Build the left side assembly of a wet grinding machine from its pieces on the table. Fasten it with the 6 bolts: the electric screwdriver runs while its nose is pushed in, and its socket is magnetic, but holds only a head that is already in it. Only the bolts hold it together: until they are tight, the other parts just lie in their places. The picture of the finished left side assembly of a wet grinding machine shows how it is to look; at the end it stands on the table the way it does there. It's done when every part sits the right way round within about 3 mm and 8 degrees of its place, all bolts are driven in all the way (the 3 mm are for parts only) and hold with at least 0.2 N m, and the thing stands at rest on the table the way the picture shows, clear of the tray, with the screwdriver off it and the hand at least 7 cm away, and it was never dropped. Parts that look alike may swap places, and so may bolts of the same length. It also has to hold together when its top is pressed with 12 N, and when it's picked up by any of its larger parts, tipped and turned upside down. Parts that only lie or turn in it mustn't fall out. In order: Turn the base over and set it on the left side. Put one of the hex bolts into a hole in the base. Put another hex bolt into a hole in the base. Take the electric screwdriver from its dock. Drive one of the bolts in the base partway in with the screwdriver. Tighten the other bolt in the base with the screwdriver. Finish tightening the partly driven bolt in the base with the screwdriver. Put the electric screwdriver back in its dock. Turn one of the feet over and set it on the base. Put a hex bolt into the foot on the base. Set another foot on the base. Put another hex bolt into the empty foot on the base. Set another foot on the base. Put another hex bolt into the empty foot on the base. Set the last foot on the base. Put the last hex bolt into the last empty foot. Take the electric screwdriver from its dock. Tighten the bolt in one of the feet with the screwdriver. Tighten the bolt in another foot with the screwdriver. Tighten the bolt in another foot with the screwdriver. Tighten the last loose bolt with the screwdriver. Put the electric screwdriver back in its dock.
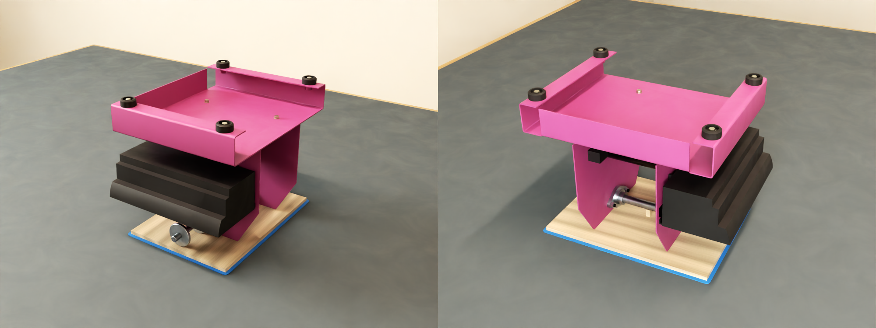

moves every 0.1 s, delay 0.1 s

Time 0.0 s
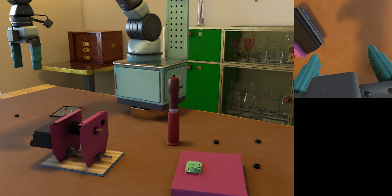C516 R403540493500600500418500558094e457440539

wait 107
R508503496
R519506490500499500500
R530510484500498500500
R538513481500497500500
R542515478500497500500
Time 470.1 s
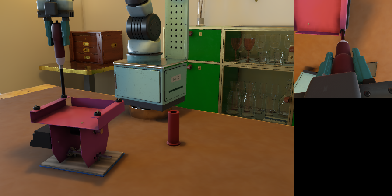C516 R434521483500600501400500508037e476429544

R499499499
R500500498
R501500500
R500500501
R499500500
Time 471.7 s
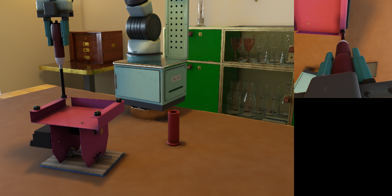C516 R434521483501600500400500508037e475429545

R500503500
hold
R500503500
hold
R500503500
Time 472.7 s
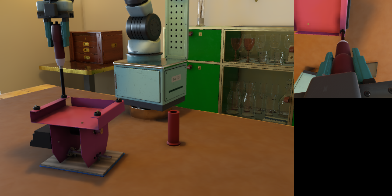C516 R434522483500600500400500508037e475429545

hold
hold
hold
hold
R500504500
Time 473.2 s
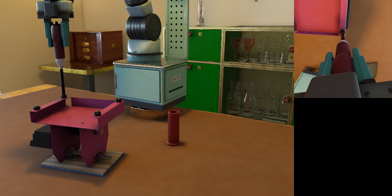C516 R434522483500600500400500508037e475430545

hold
hold
hold
hold
hold
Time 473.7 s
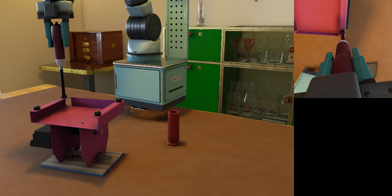C516 R434523483500600500400500508037e475430544

hold
hold
R500504500
hold
R500503500
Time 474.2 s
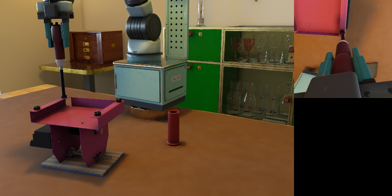C516 R434523483500600500400500508037e474430544

hold
hold
hold
R500504500
hold
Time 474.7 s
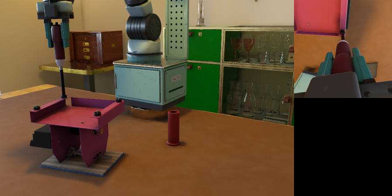C516 R434523483500600500400500508037e474430544

R500503500
hold
hold
hold
R500504500
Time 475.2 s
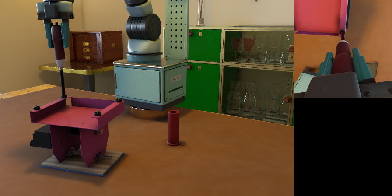C516 R434523483500600500400500508037e474430544

hold
R500503500
hold
hold
hold
